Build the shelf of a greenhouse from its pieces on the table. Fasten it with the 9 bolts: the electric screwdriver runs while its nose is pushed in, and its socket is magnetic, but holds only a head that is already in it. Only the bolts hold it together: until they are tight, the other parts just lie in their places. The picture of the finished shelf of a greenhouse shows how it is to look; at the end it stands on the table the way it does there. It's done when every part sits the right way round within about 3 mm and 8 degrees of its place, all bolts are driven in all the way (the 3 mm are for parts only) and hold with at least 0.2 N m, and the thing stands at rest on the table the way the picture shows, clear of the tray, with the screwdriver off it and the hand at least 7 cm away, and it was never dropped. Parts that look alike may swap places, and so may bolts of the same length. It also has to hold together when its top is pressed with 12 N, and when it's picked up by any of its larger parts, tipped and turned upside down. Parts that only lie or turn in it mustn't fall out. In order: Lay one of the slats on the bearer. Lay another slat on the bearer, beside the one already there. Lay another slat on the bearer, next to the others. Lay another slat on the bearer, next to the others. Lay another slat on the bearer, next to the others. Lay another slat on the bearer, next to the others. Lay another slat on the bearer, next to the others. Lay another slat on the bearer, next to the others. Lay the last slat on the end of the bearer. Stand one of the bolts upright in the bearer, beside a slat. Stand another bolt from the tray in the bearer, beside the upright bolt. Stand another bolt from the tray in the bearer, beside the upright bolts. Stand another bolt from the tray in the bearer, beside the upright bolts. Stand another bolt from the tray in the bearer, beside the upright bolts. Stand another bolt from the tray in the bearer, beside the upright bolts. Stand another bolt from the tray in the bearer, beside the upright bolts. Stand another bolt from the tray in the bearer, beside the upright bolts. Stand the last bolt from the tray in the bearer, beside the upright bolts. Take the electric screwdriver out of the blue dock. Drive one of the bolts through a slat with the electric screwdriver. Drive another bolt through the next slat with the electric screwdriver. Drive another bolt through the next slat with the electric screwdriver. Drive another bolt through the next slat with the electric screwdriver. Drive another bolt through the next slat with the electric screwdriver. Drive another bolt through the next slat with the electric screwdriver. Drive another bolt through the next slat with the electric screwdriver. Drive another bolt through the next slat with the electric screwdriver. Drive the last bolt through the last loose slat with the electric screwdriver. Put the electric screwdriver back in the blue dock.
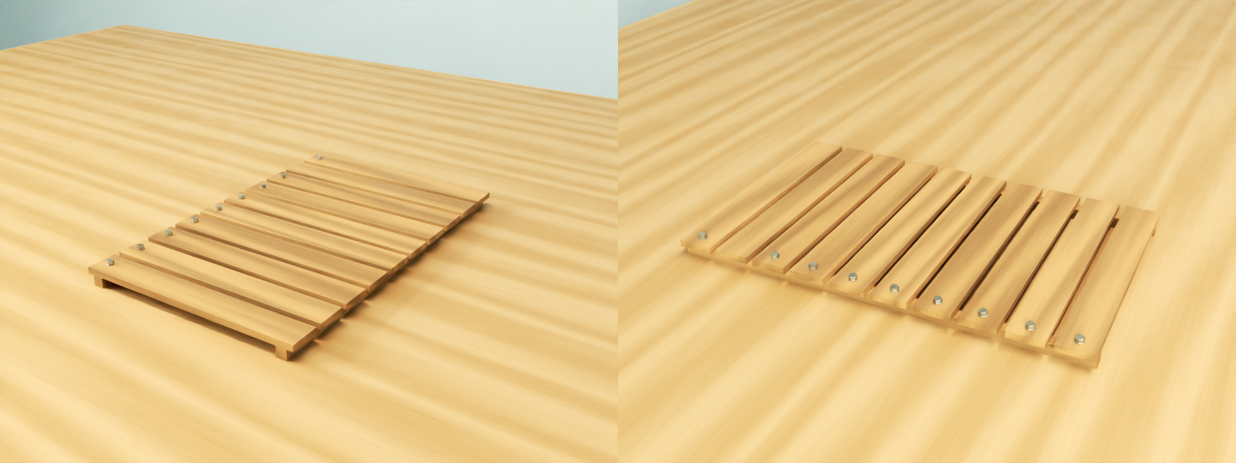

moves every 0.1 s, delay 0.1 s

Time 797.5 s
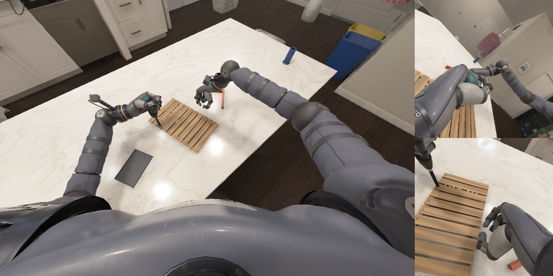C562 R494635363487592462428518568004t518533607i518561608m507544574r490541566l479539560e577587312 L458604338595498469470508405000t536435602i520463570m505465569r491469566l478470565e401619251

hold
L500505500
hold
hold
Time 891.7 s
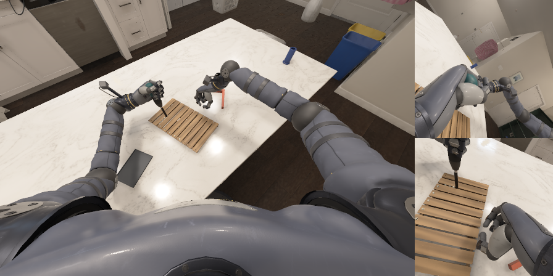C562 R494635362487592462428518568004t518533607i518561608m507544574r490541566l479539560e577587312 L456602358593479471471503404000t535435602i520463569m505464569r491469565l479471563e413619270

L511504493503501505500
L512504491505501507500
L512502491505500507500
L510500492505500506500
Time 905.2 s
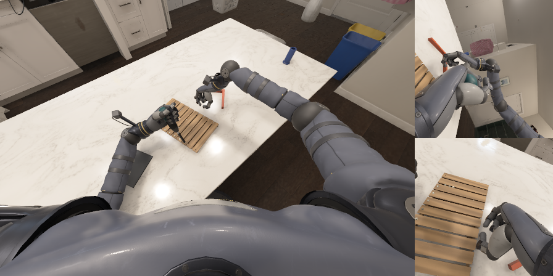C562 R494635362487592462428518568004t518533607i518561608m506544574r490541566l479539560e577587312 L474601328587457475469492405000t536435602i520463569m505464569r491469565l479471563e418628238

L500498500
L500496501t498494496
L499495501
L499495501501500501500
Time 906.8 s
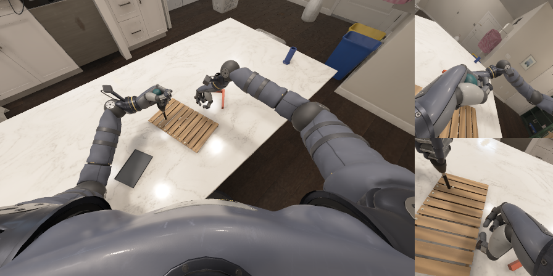C562 R494635362487592462428518568004t518533607i518561608m506544574r490541566l479539560e578587312 L467603345595510469468512406000t536435602i520463569m505464569r491469565l478471563e406619260

L500502501
L500501500i501492485
hold
hold
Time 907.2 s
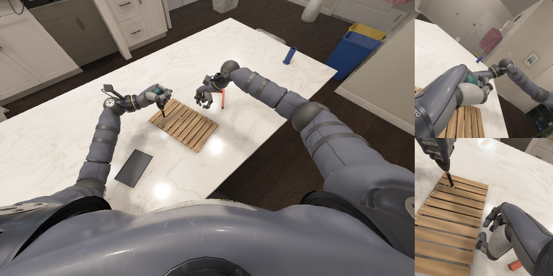C562 R494635362487592462428518568004t518533607i518561608m507544574r490541566l479539560e577587312 L467604346594512469468512406000t536435602i520463569m505464569r491469565l478471563e407619261

hold
hold
Lt498494497
hold
hold
hold
Lr499489488
hold
hold
hold
Lm500491487
hold
Lt498493496
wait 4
L500501500
L500503500
hold
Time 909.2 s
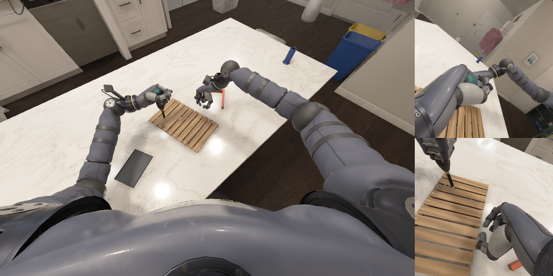C562 R494635362487592462428518568004t518533607i518561608m507544574r490541566l479539560e578587312 L467605346594512469468513406000t536435602i520463569m505464569r491469565l478471563e407619260

Lt498494495
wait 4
L500501500i502492485
L500503501
L500504501501500501500t498495497
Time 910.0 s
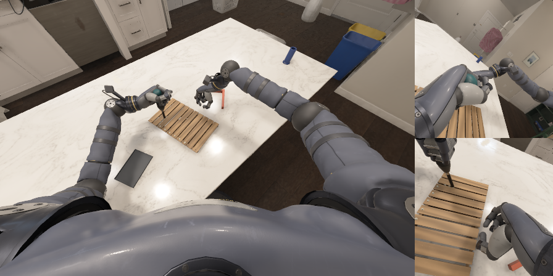C562 R494635362487592462428518568004t518533607i518561608m506544574r490541566l479539560e578587312 L467606346594512469468512406000t536434601i520463569m505464569r491469565l478471563e407620261

L501503500l500488483
L501505500500500501500m500491486
L501506500
L500507501t498495498
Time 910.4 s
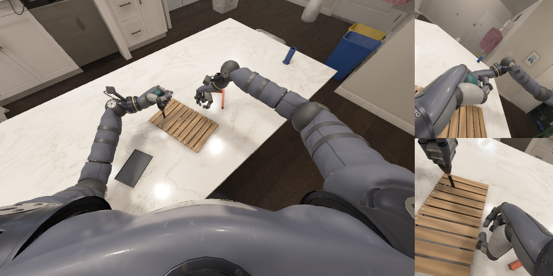C562 R494635362487592462428518568004t518533607i518561608m507544574r490541566l479539560e577587312 L467607346594513470468513406000t536434601i520463569m506464569r491469565l479471563e407620261

L500508501
L501508500500500501500
L502507498501500502500
L499505500499500500500
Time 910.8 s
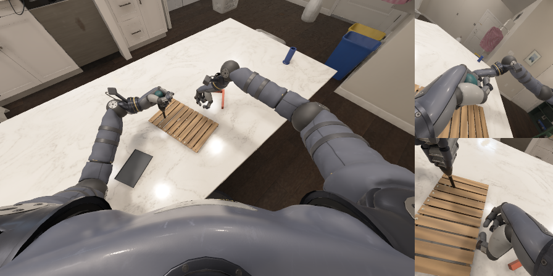C562 R494635362487592462428518568004t518533607i518561608m506544574r490541566l479539560e577587312 L467608347594515470468513406000t536435602i520463569m506464569r491469565l479471563e407620261

L494501503497500496500
L489498507494500492500
L486495509493500490500t498494496r498489489l499489484
L485493509493500490500i501492485
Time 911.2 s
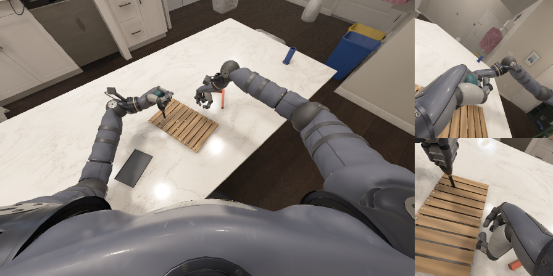C562 R494635362487592462428518568004t518533607i518561608m506544574r490541566l479539560e577587312 L466607347594511469468512406000t536435602i520463569m506464569r491469565l479471563e408620262

L486493509493500491500
L489491507495500494500
L494490503
L498489500500500499500
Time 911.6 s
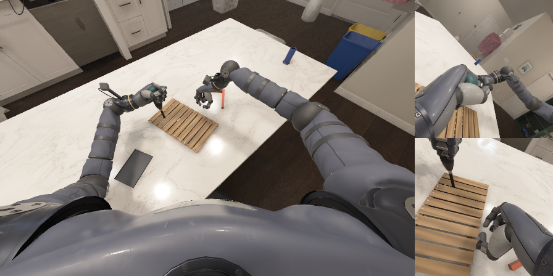C562 R494635362487592462428518568004t518533607i518561608m506544574r490541566l479539560e577587312 L461603350595498469469508405000t536435602i520463569m506464569r491469565l478471563e408619264

L500492499
L504493495
L509493491
L516494482
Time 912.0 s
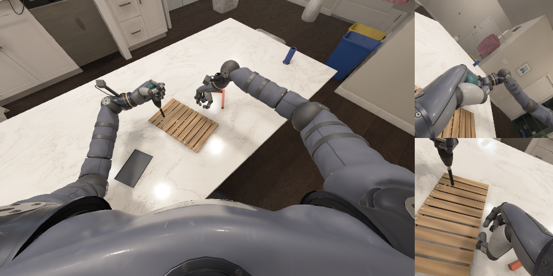C562 R494635362487592462428518568004t518533607i518561608m507544574r490541566l479539560e578587311 L461600349595496469469508405000t536435602i520463569m506464569r491469565l478471563e408619262

L523494474
L529496468r499489488e500508473
L531498466
L532500465
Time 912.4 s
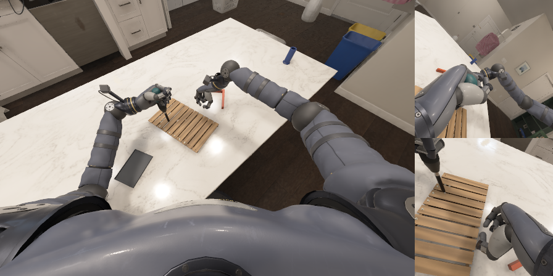C562 R494635362487592462428518568004t518533607i518561608m507544574r490541566l479539560e577587312 L472598338595496469469508405000t536435602i520463569m506464569r491469565l478471563e408623252

L533500464
L533499463
L532499462
L530500465
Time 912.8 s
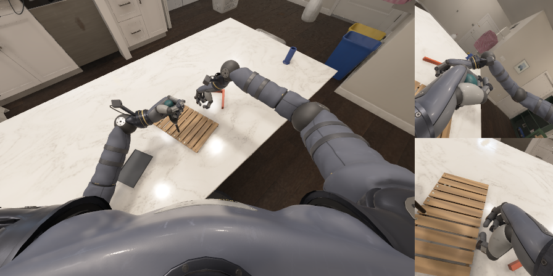C562 R494635362487592462428518568004t518533607i518561608m506544574r490541566l479539560e577587312 L484598325595496469469508405000t536435602i520463569m506464569r491469565l478471563e410625243

L526501470
L518501479
L511502487
L505502494r499489489
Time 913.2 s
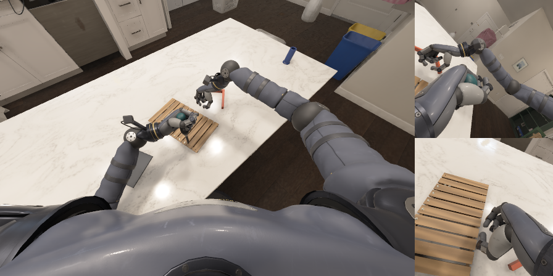C562 R494635362487592462428518568004t518533607i518561608m507544574r490541566l479539560e577587312 L495598313595496469469508405000t536435602i520463569m506464569r491469565l479471563e413626234

L501502498
hold
hold
hold
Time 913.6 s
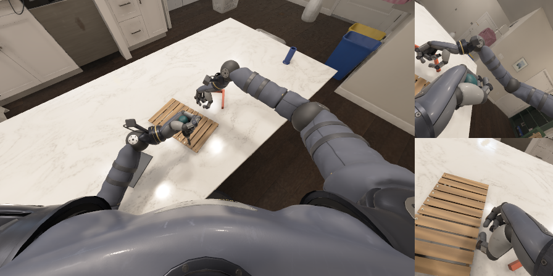C562 R494635362487592462428518568004t518533607i518561608m507544574r490541566l479539560e577587312 L496599311595496469469508405000t536435602i520463569m506464569r491469565l479471563e413626232

hold
hold
hold
hold
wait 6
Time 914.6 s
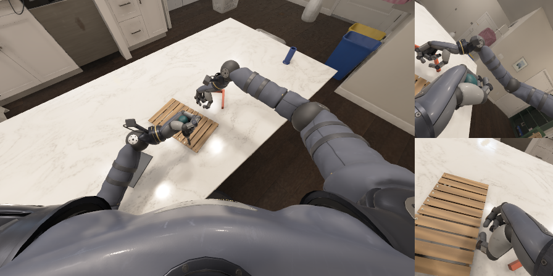C562 R494635362487592462428518568004t518533607i518561608m506544574r490541566l479539560e577587312 L496599311595496469469508405000t536435602i520463569m506464569r491469565l479471563e413626232

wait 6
L500500499
L500501499
L500502499
hold
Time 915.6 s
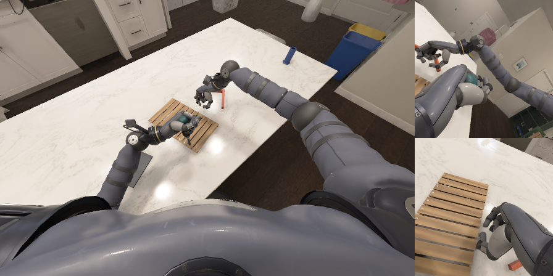C562 R494635362487592462428518568004t518533607i518561608m507544574r490541566l479539560e577587312 L496600311595496469469508405000t536435602i520463569m506464569r491469565l479471563e414626232

hold
Li501492486
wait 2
L500501500
L500503500
L500504500m499491486
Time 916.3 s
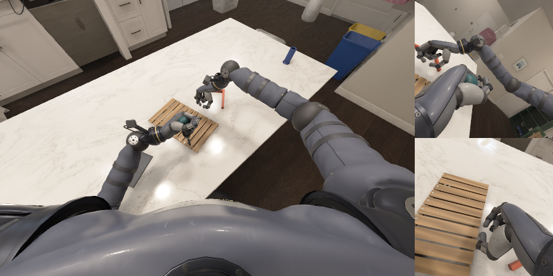C562 R494635362487592462428518568004t518533607i518561608m507544574r490541566l479539560e577587312 L496600311595496469469508405000t536435602i520463569m506464569r491469565l478471563e414626232

hold
L500504500
Lt499494496
L500504500m500491486
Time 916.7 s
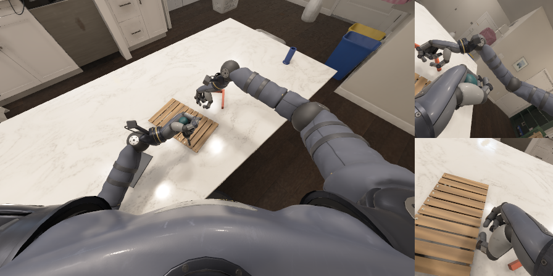C562 R494635362487592462428518568004t518533607i518561608m506544574r490541566l479539560e577587312 L496601311595496469469508405000t536435602i520463569m505464569r491469565l479471563e414626232

hold
L500504500
L501503500
hold
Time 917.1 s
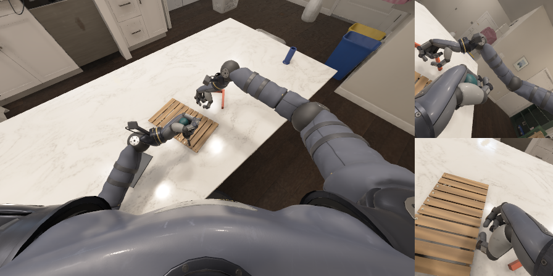C562 R494635362487592462428518568004t518533607i518561608m506544574r490541566l479539560e577587312 L496602311595497469469508405000t536435602i520463569m505464569r491469565l478471563e414626231

L502502499
L502503499t498494497
L502503499l500488484
L501503499i502492485
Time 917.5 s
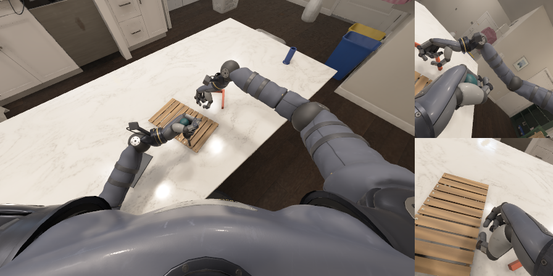C562 R494635362487592462428518568004t518533607i518561608m507544574r490541566l479539560e578587312 L496603311595497469469508405000t536435602i520463570m505464569r491469565l479471563e414627231

L501504500
hold
L501503500
L500503500m500491486
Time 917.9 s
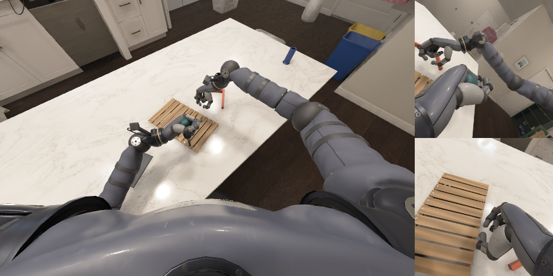C562 R494635362487592462428518568004t518533607i518561608m507544574r490541566l479539560e577587312 L497603311595498469469508405000t536435602i520463569m505464569r491469565l479470563e414627231

L500504500
hold
L500504500
hold
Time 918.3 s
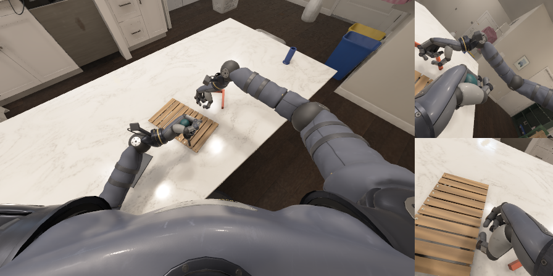C562 R494635362487592462428518568004t518533607i518561608m507544574r490541566l479539560e577587312 L497604311595499469469508405000t536435602i520463569m505464569r491469565l479470563e414627231

Li501492485
L500504501l499489484
Lt498493496
L500504500
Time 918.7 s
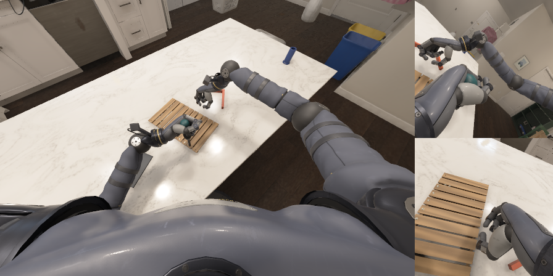C562 R494635362487592462428518568004t518533607i518561608m506544574r490541566l479539560e577587312 L497604311595499469469508405000t536435602i520463569m505464569r491469565l479470563e414627231

hold
L500504500
L500504501
L500505501
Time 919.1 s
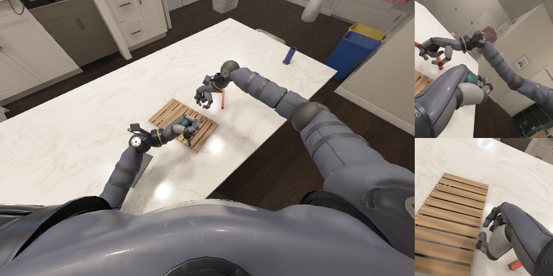C562 R494635362487592462428518568004t518533607i518561608m507544574r490541566l479539560e577587312 L497604311595499469469509405000t536435602i520463569m505464569r491469565l479471563e414627231

Lt497493495
hold
hold
Lt498494496
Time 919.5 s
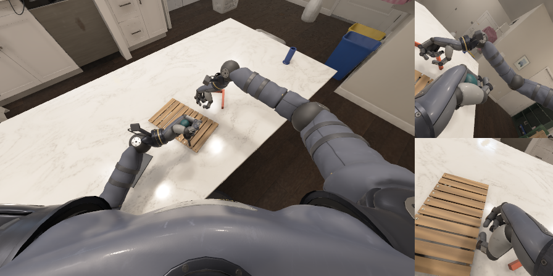C562 R494635362487592462428518568004t518533607i518561608m507544574r490541566l479539560e577587312 L497604311595499469469508405000t536434602i520463569m505464569r491469565l479471563e414627231

hold
hold
L500505500
hold
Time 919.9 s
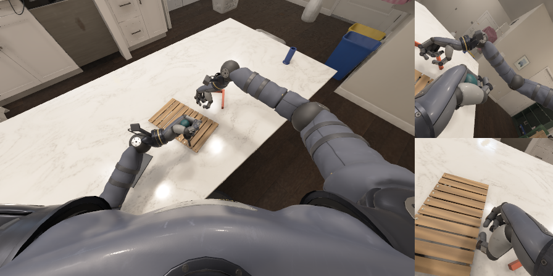C562 R494635362487592462428518568004t518533607i518561608m507544574r490541566l479539560e577587312 L497604311595499469469508405000t536434602i520463569m505464569r491469565l479471563e414627231

hold
L500504501
hold
hold
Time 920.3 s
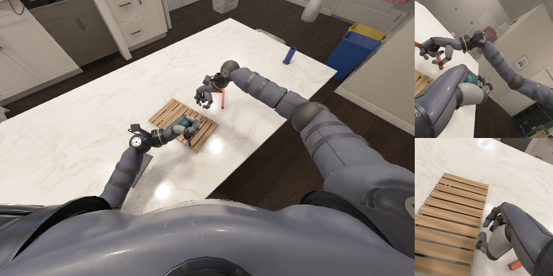C562 R494635362487592462428518568004t518533607i518561608m507544574r490541566l479539560e577587312 L497605311595499469469509405000t536434602i520463569m505464569r491469565l479471563e414627231

hold
L500504500
Lt498495497
hold
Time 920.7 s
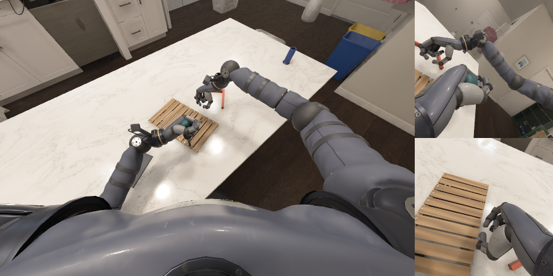C562 R494635362487592462428518568004t518533607i518561608m507544574r490541566l479539560e577587312 L497605311595499469469508405000t536434602i520463569m505464569r491469565l479471563e415627231

hold
hold
hold
L501504500
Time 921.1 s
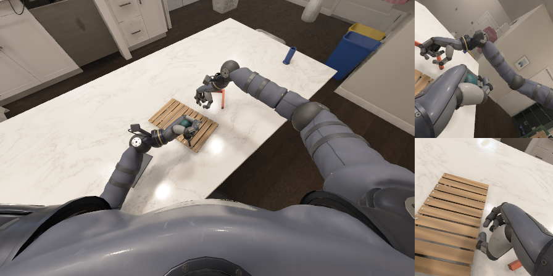C562 R494635362487592462428518568004t518533607i518561608m507544574r490541566l479539560e577587312 L497605311595499469470508405000t536435602i520463570m505464569r491469565l479470563e415627230

hold
Le495498501
hold
hold
